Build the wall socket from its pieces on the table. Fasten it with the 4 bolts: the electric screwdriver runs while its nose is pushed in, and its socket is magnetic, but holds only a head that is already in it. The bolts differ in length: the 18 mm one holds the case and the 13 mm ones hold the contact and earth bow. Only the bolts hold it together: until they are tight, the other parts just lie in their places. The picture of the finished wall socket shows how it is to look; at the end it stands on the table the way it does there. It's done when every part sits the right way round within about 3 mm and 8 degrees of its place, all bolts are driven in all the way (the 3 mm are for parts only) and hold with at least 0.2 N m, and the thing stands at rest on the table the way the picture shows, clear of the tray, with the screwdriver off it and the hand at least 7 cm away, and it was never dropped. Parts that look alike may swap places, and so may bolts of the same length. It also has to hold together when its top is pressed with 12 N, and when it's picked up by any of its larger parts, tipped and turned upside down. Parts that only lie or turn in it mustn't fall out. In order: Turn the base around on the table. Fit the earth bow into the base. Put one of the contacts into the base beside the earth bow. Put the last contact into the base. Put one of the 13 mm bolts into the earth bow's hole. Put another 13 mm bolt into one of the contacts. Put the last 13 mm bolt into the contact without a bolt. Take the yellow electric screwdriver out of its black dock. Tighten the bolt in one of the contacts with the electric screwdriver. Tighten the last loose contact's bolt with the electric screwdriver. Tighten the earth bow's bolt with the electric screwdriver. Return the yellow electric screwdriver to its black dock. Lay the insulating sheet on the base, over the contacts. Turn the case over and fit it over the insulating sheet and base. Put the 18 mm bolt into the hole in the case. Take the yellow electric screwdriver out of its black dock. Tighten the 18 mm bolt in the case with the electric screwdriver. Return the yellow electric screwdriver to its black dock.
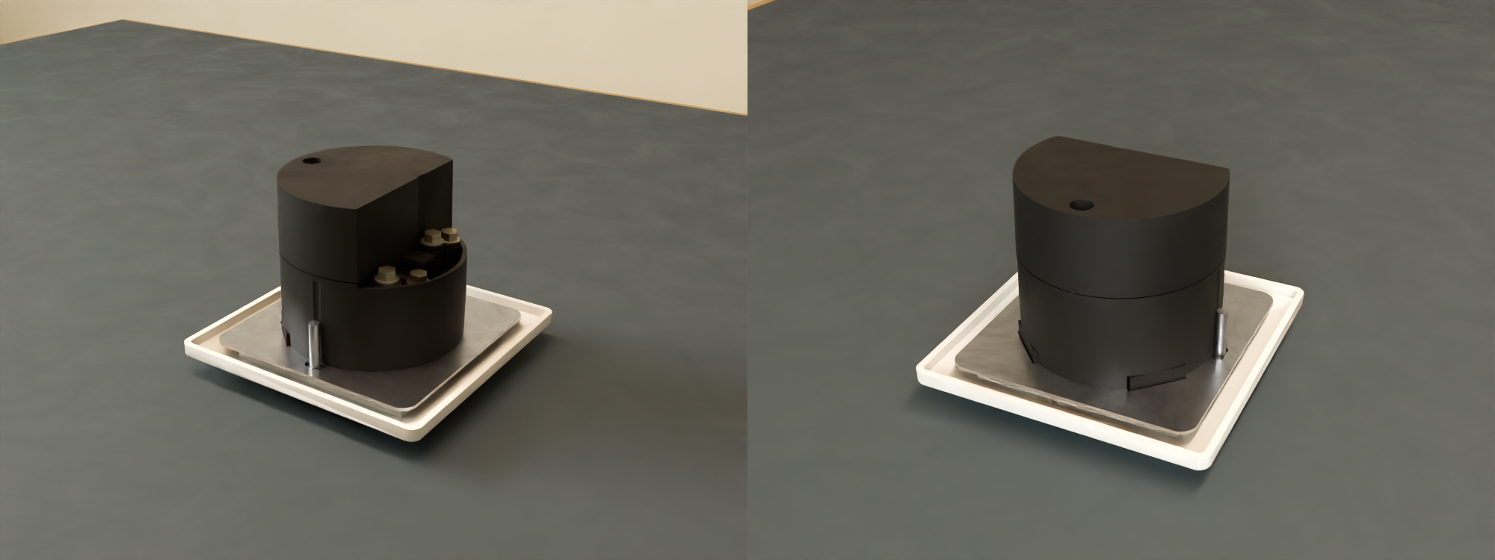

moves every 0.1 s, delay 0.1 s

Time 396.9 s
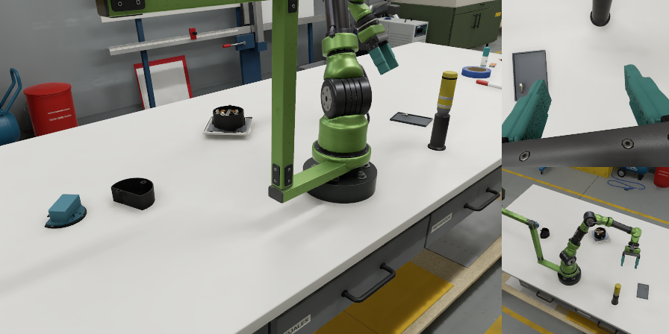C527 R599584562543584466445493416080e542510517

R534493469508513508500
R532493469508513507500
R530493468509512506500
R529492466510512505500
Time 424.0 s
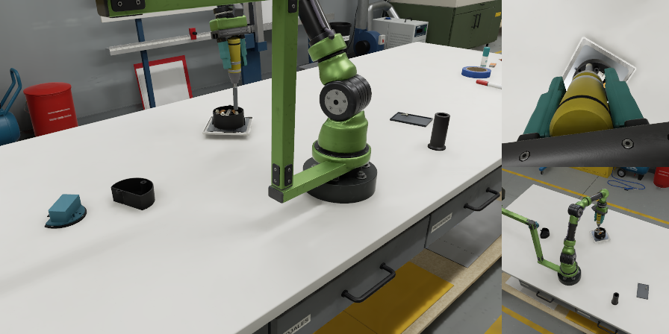C527 R485579558515597481417501444042e517511504

R476491505
R472494506
R474496506
R481498504
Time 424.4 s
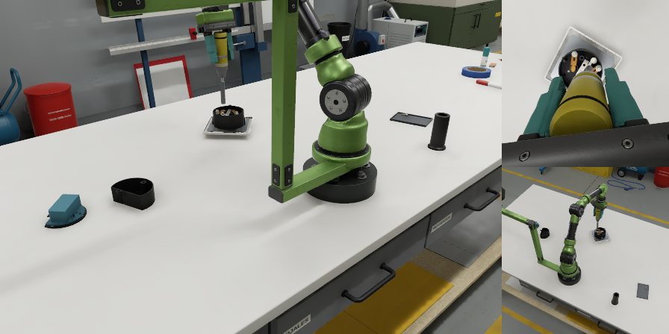C527 R475576560515597481417502444042e512515507

R488498503
hold
hold
R500500500
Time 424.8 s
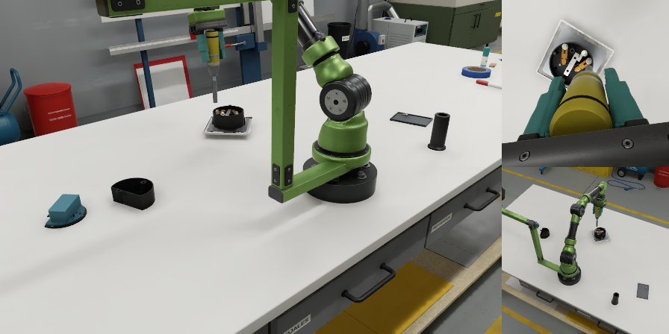C527 R471575561515597481418501443042e508518510

hold
R500499500
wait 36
R500500500499500500500
R500502499498500499500
R499504499497500497500
R499506499497500497500
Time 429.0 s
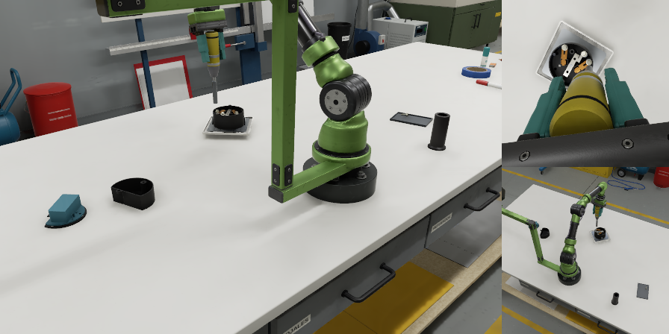C527 R471576561515597479418501443042e508519510

R500507500498500498500
R500505500499500499500
R500502500
hold
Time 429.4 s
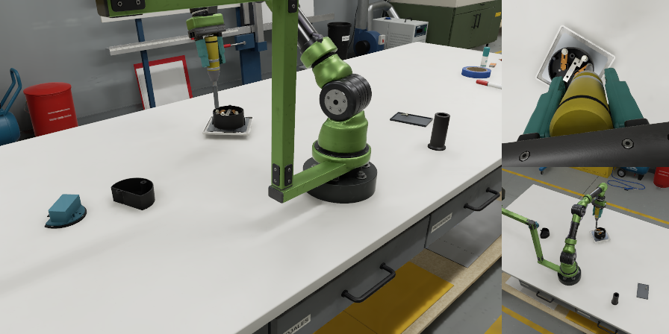C527 R471579561519595476418502443042e506521512

hold
R500499500
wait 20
R501500500
R501501500
R500501500
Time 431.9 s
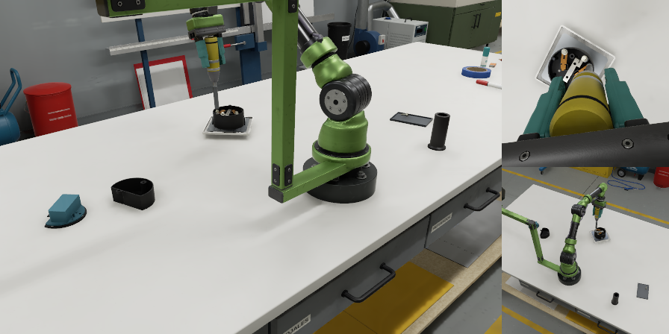C527 R471579561519595476418502443042e506521512

R500502500
R500502499
R500502499
R500503500
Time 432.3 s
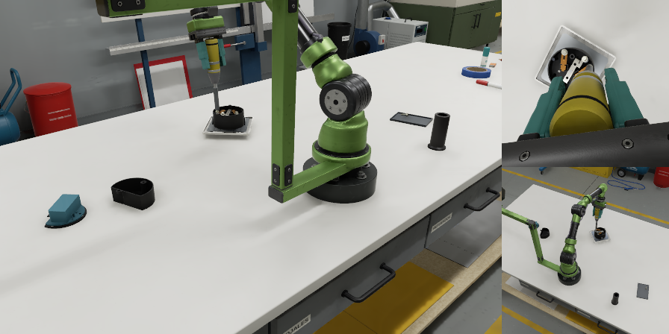C527 R471580561519595476418502443042e506521512

R500504500
R500504500
R500504500
R500504500
